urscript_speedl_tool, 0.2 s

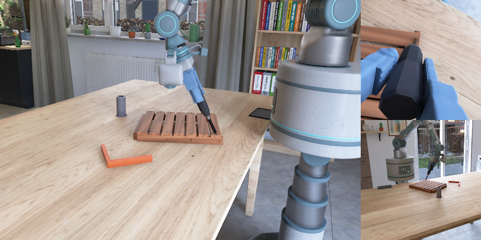R 65 240 946, 43 90 4, -15 11 -98, 29. Base. Camera 405, 1 32 95, 100 -3 0

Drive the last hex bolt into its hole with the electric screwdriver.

speedl(in_tool([-0.018, 0.004, -0.036, 0.02, 0.08, -0.01]), a=5)
rq_move(255)
set_base([0.000, 0.000, 0.00])
